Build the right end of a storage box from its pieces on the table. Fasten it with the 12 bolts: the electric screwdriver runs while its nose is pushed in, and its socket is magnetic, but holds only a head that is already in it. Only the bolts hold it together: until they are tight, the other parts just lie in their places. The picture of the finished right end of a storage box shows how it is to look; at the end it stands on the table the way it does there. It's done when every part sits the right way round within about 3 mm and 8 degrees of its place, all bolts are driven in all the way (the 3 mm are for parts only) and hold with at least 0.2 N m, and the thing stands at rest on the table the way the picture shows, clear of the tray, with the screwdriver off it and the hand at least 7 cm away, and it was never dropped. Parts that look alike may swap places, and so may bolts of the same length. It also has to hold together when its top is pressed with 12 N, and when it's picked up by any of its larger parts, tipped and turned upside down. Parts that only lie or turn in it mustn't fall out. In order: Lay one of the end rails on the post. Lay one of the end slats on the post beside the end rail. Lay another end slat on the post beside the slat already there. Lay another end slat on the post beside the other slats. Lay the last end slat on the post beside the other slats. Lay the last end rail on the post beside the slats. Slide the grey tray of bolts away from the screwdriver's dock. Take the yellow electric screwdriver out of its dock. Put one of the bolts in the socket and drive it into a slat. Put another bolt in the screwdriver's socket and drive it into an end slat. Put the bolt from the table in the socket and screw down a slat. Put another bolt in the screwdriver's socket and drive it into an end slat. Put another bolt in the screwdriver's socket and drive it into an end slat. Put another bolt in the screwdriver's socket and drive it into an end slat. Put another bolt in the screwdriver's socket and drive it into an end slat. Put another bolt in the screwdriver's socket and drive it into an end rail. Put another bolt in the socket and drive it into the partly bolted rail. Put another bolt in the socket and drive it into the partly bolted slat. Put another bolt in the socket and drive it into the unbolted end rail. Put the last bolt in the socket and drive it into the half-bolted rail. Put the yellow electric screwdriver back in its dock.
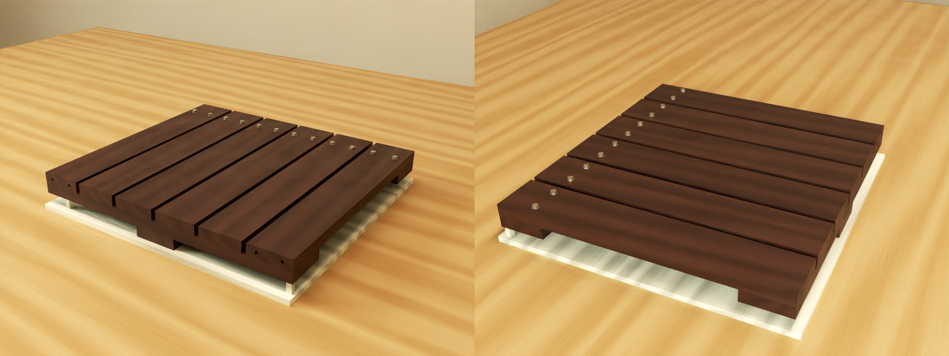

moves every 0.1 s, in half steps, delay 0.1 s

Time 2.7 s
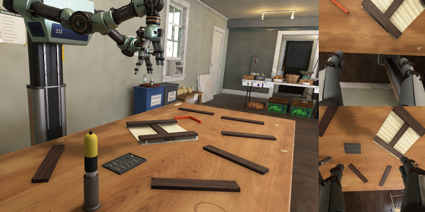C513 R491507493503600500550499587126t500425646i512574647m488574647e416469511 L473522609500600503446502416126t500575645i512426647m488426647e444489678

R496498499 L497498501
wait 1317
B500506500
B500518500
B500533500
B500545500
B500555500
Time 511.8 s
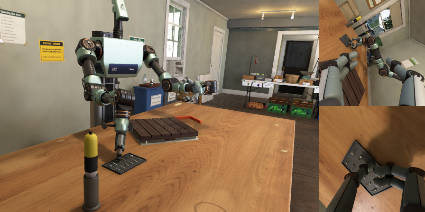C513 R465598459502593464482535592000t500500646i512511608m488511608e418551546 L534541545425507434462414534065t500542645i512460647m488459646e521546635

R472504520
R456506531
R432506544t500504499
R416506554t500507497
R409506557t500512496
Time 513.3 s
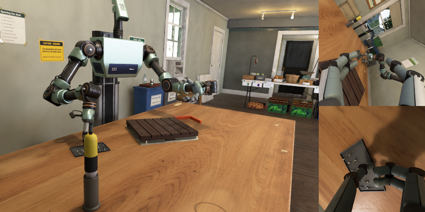C513 R419598492503593463481537591000t500501645i512511608m488511608e353557561 L534541545425507434462414534065t500542645i512460647m488459646e521546635

hold
R496502507t500510493
R504498501
R504490501t500507495
R501476503
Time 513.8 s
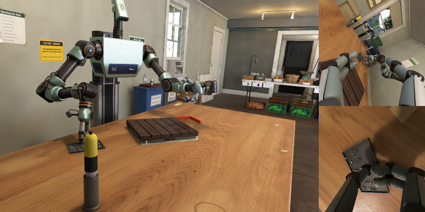C513 R417598493502593464482536592000t500509640i512511608m488511608e352556560 L534541545425507434462414534065t500542645i512460647m488459646e521546635

R499458504t500504497
R501450503t500492506
R501454503t500489508
R499466502t500489507
R499480502t500493504
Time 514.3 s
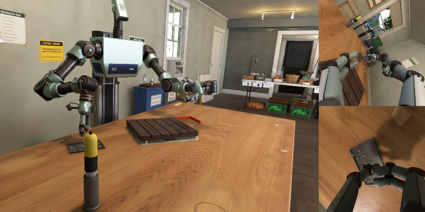C513 R417588494502593464482535592000t500506643i512511608m488511608e350550554 L534541545425507434462414534065t500542645i512460647m488459646e521546635

Rt500496502
hold
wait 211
Rt500498501i500500502m500501502
Rt500485505i500505515m500506515
Rt500460508i500525534m500526534
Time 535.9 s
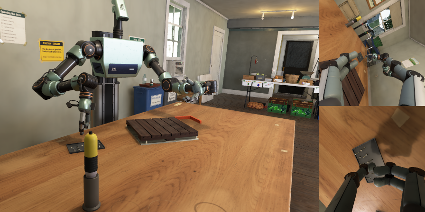C513 R417587494502593465482535592000t500497647i512512612m488512612e349550554 L534541545426507434462414534065t500542645i512460647m488459646e522546635

Rt500444504i500551536m500551537
Rt500439496i500553524m500553524
hold
Rt500477493
Ri500509498m500509498
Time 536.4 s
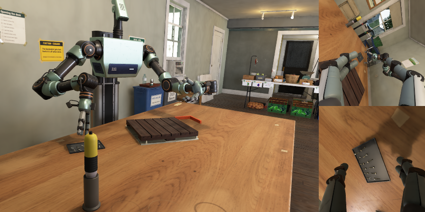C513 R417587494502593465482535592121t500430648i512568648m488567648e349550554 L534541545426507434462414534065t500542645i512460647m488459646e522546635

hold
Ri500504499m500504499
hold
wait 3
R500496500501502498500
R507490490506506492500
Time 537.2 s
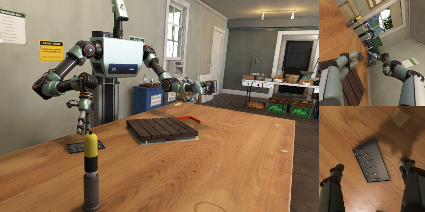C513 R417587494502593465482535592126t500425645i512574647m488574646e349550554 L534541545425507434462414534065t500542645i512460647m488459646e522546635

R514482476512514482500t500504500i500497500m500496500
R526470457525528466500t500512500i500488500m500488500
R537462441535542454500t500512500m500488500
R542456430543550447500t500511500i500489500m500489500
R543456428547554447500t500507500i500489500m500489500
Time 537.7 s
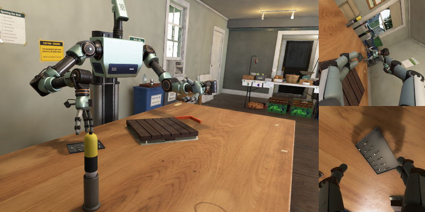C513 R424581483522596482513515598109t500436646i512563647m488562647e354542543 L534541545426507434462414534065t500542645i512460647m488459646e521546635

R537460433549556448500t500506500i500489500m500488500
R535466440550558449500t500505500i500489500m500488500
R530470443550556454500t500506500i500489500m500488500
R530472448553556456500t500507500i500489500m500488500
R527478453554556459500t500508500i500490500m500495500
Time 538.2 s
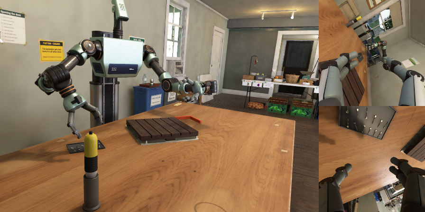C513 R434573466560580503554457573084t500445646i512547647m488546647e367539534 L534541545426507434462414534065t500542645i512460647m488459646e521546635

R524484456558558459500t500508500i500496500m500495500
R521488461560556461500t500509500i500496500
R517490463560556461500t500505500i500500499m500499500
R514494468562554462500t500502500i500494500m500495500
R513498473564554461500t500511499i500488499m500488499
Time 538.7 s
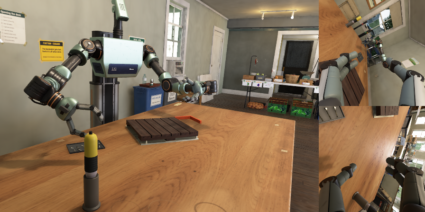C513 R440569456585553502553416513067t500456646i512540647m488540647e373537531 L534541545426507434462414534065t500542645i512460647m488459646e521546635

R512500474567554461500t500520496i500482497m500482497
R511502476569554457500t500502500i500503500m500503500
R509506479570552456500
R508508484570550456500
R507508486572548454500t500496500
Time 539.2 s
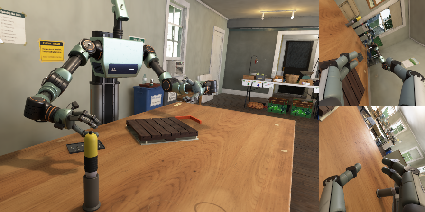C513 R444569449595523481508419442053t500464645i512534646m488534646e372543535 L534541545425507434462414534065t500542645i512460647m488459646e521546635

R506510484573548452500
R504510486567544453500
R505512489563540456500
R503508492549532463500
R501504498531520475500
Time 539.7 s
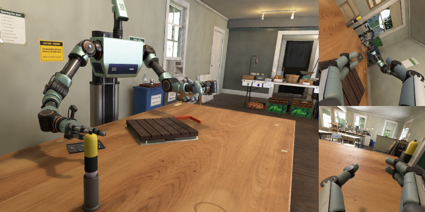C513 R446572443586505449450483415062t500460645i512539647m488539647e368553545 L534541545425507434462414534065t500542645i512460647m488459646e521546635

R500500500516510487500
hold
R501498503
hold
hold
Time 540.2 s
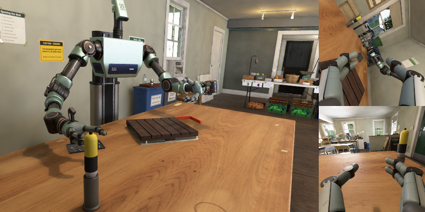C513 R446573443582503444444497417062t500460645i512539647m488539647e368554546 L534541545425507434462414534065t500542645i512460647m488459646e521546635

hold
R501496503
B505495500
B514484500
B524472500
B532463500
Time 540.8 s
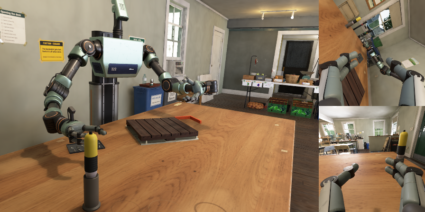C513 R446571439582503444444496418062t500460645i512539647m488539647e368554543 L533541541426506434462414534065t500542645i512460647m488459646e521546632

B537458500
B539456500
B537459500
B531465500
B523473501
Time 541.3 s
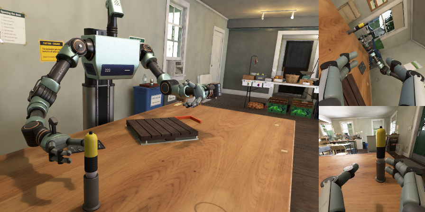C513 R443573405583504444444497417062t500460645i512539647m488539647e365554510 L530541507425507434462414533065t500542645i512460647m488459646e518546599

B514484501
hold
hold
hold
hold
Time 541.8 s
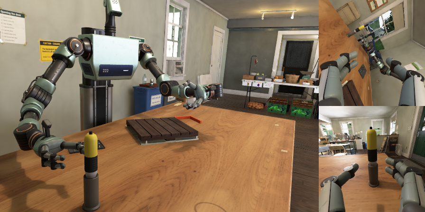C513 R443572402583503444444496417062t500460645i512539647m488539647e364554505 L530541504426507434462414534065t500542645i512460647m488459646e518546594

hold
hold
hold
hold
hold
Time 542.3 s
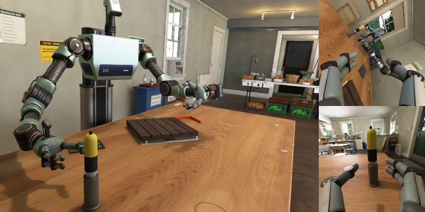C513 R443572401583503444444496417062t500460645i512539647m488539647e365554504 L530541503426507434462414534065t500542645i512460647m488459646e518546594

hold
hold
hold
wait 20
R503496502
R513496494
